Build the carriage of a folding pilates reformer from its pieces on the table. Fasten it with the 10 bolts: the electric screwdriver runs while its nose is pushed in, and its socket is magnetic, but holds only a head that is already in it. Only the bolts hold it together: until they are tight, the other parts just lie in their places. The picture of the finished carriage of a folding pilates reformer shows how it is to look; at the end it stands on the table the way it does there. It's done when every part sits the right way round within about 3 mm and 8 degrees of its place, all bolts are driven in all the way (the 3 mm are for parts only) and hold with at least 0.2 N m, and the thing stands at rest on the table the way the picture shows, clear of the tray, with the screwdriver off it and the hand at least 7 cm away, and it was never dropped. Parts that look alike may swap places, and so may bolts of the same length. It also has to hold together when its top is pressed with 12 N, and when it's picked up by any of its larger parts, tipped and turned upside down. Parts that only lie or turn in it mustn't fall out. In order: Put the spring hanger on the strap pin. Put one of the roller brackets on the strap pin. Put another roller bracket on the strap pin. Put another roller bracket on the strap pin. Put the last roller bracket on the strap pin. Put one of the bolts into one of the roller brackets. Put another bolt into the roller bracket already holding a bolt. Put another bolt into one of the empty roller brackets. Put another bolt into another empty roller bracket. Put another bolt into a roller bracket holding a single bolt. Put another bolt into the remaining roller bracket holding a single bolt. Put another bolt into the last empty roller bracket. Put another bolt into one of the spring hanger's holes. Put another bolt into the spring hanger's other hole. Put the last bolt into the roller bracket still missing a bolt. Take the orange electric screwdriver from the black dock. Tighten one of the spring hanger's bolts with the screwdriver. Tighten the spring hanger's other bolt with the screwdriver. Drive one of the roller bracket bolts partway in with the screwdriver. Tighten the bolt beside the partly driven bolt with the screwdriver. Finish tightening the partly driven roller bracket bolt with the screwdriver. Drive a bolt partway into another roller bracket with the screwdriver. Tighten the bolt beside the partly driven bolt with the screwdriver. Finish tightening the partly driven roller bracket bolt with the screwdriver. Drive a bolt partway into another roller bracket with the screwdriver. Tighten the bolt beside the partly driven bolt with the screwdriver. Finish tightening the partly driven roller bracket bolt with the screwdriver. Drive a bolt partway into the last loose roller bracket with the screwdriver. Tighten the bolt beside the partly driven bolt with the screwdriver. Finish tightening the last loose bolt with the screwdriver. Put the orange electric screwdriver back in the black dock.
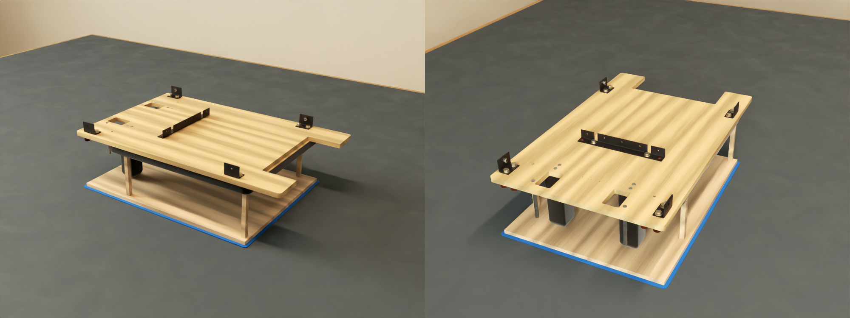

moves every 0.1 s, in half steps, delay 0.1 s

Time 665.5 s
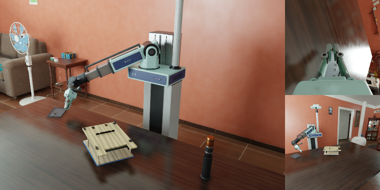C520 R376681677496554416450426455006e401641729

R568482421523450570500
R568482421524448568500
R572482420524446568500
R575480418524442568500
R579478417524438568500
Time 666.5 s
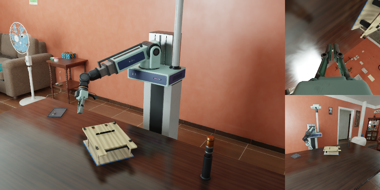C520 R406675644497575434567453443006e428624694

R578478411522426557500
R578480411522426553500
R576482411521428549500
R576484413520426546500
R576486413520424545500
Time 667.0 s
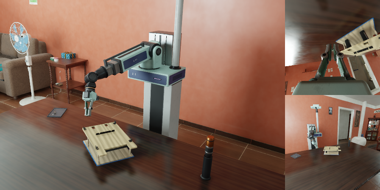C520 R422671627498583445598491482006e440617675

R578486413520420545500
R580486413522418543500
R580486411521416541500
R580488413521416539500
R580490411520414536500
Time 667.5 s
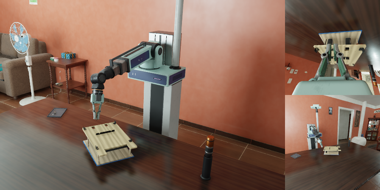C520 R438668610500590457590519539006e451612654

R578488409520414534500
R576488411519414530500
R573488416519418526500
R573486418518418524500
R573486418518416522500
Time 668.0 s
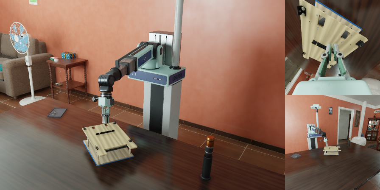C520 R453666593501595470548526584005e463608632

R573488416519412520500
R573490414519410518500
R573492416519410516500
R573492418518410514500
R570492420519412510500
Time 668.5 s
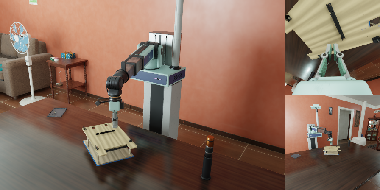C520 R467664576503599484486516598005e474605609

R566492423517412507500
R560496428517414505500
R557498434516416503500
R552502441516420501500
R547506448515426499500
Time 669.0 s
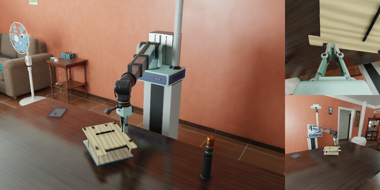C520 R480663562504600498433504574005e483604588

R536508460513438498500
R525508474509452498500
R515506487504470499500
R507504493
hold
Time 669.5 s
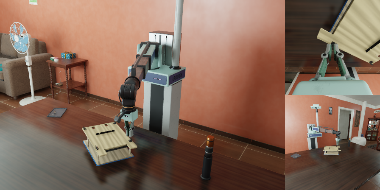C520 R485664556504600505413501550005e488605578

hold
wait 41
R498512500
R498526500500504500500
R496534499
R498536500500506500500
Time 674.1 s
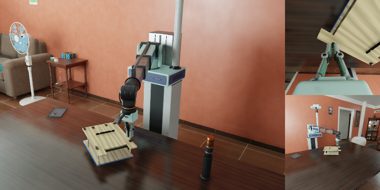C520 R485667556504600505413501550005e487608578

R498528500
R500522500
hold
hold
hold
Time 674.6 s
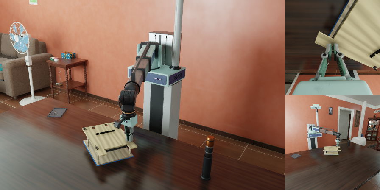C520 R485671556504600505415501552005e487612578

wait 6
R502502502
R502504502498500500500
hold
R500504500
R500504500
R500504500
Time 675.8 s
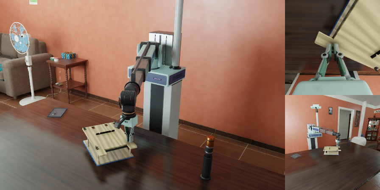C520 R485672556504600504415502552005e487612579

R500504500
R500504500
R498504500
R498506500500500498500
hold
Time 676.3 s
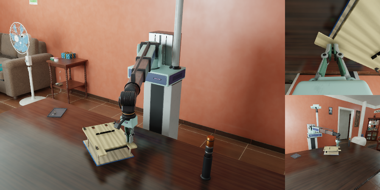C520 R485673556504600504415502552005e487613579

R500506500
R502506500502500502500
R502506500501500504500
R502504500
hold
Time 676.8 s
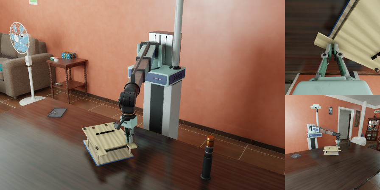C520 R485673556504600505415501552005e487613578

hold
hold
hold
hold
hold
hold
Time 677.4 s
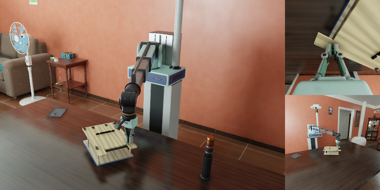C520 R485673556503600505415500552005e488613578

hold
hold
hold
R500504500500500500514
R500504500500500500505
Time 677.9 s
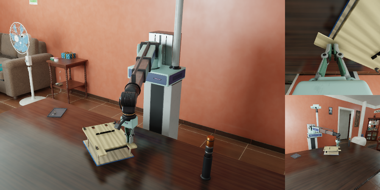C520 R485673556503600505415500552005e488613578

hold
hold
hold
hold
R500500500
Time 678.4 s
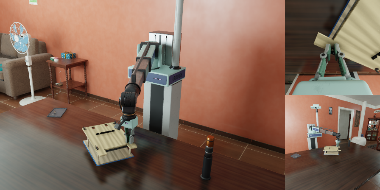C520 R485674556503600505415501552011e488614578

R500498500
R500494500
R500480500
R500466500
R500446500
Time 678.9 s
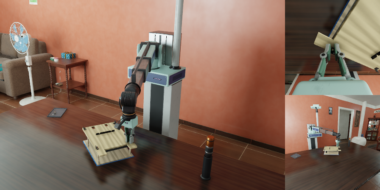C520 R485672556503600505415500552011e488611579

R500436500
R500442500
R500456500
R500474500
R500488500
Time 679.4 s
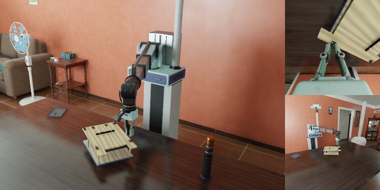C520 R485661556503600505415500552011e488603579

hold
hold
hold
hold
hold
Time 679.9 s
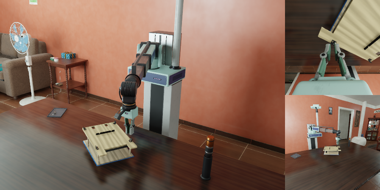C520 R485660556503600505415500552011e488602579

hold
hold
hold
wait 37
R500500500500506500500
R500500500500512500500
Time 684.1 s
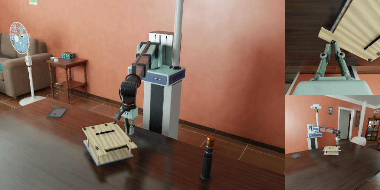C520 R485660556503600505415500552011e488602579

R500500500500526502500
R500502500500538502503
R502502500501556504500
R504502501501570504500
R506504501499582504500
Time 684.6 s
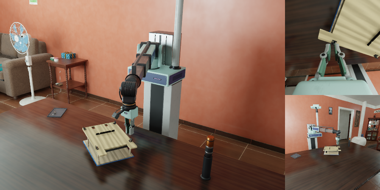C520 R485661557503600504430499571014e488602579

R506506501499588504500
R506506501499590504500
R506506501500590502500
R506506501500586502500
R506506501500582502500
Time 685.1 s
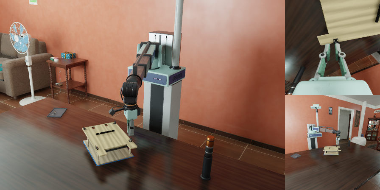C520 R486662557502600502476498597014e489603580

R506506501500582502500
R506506501500584502500
R506508501500586502500
R506508499500588502500
R506508499500590502500
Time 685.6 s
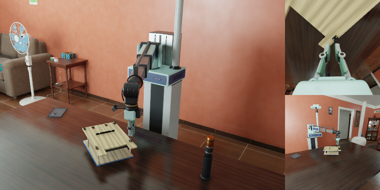C520 R488663557502600500539499592014e491604581

R506508499500590502500
R506506501498580502500
R504504501498570502500
R504504501500552502500
R502504500500538500500
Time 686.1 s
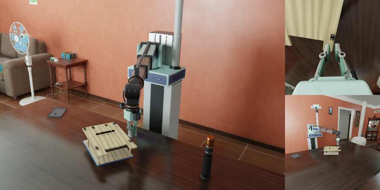C520 R489664557500600499582500557014e492605582

R502502500500524500500
R500500500
R500500500
hold
hold
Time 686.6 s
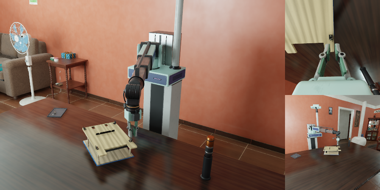C520 R489665557500600499589501545014e492606582

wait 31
R500504500
R500510500
R500520500
R500526500
R500530500
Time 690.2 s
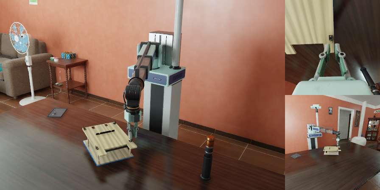C520 R489667557500600499589501545014e492608582

R500530500
R500524500
hold
R500506500
R500502500500500500486
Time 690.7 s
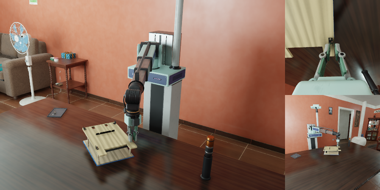C520 R489671557500600499589501545014e492611582

hold
hold
hold
hold
hold
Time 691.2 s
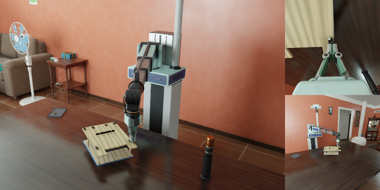C520 R489672557500600499589501545000e492612582

hold
hold
hold
hold
hold
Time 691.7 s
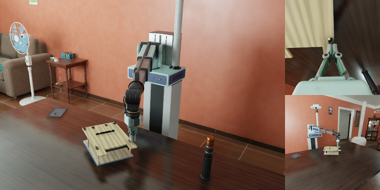C520 R489672557500600499589501545000e492612582

hold
hold
hold
hold
R500502500
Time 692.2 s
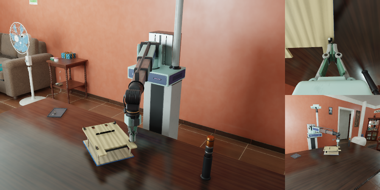C520 R489671557500600499589501545000e492612582

hold
hold
hold
hold
hold
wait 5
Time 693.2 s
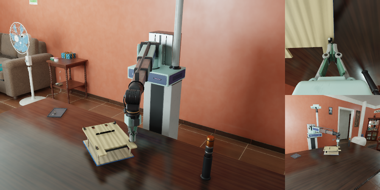C520 R489672557500600499589501545000e492612582

R500500500
R500498500
R500496500
R500492500
hold
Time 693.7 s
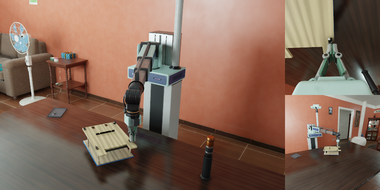C520 R489671557500600499589501545000e492611582

hold
hold
hold
hold
hold
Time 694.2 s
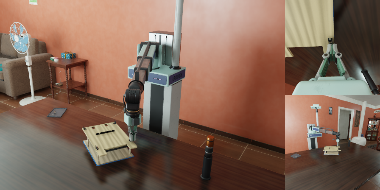C520 R489671557500600499589501545000e492611582

hold
hold
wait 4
R500500500502500500500
hold
hold
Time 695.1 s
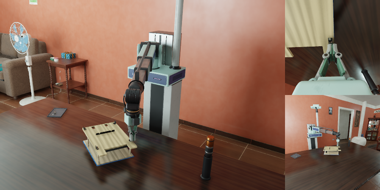C520 R489671557500600499589500545000e492611581

hold
R500502500
hold
hold
R500502500
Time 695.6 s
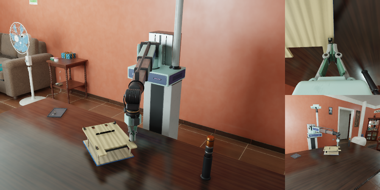C520 R489671557500600500589500545000e492611581

R500504500
hold
R500504500
hold
hold
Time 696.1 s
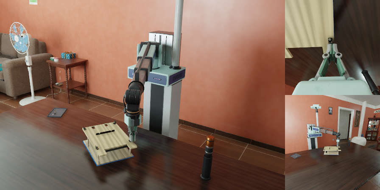C520 R489671557500600500589500545000e492612581

R500500500500500500514
R500500500500500500508
hold
hold
R500498500
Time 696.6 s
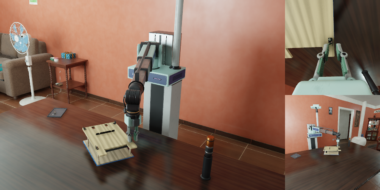C520 R489672557500600500589500545013e492612581

R500494500
R500486500500500500518
R500478500
R500470500
R500466500
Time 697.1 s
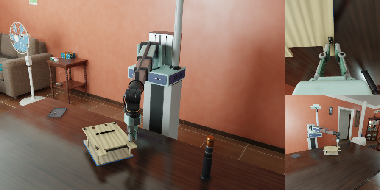C520 R489670557500600500589500545017e492610581

R500466500
R500472500
R500480500
R500488500
hold
